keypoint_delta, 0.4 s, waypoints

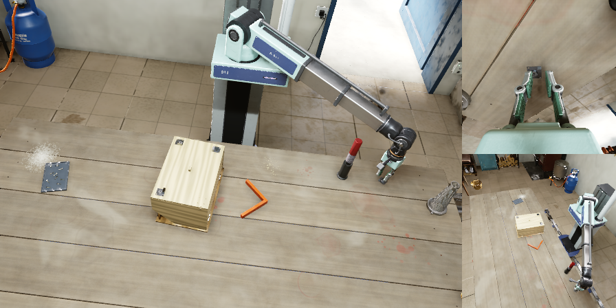R 771 1301 1056, 0 100 -1, -66 1 76, 24. Base. Camera 1339, 6 75 65, 100 -8 0

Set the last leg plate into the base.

R499519500502499503502499503
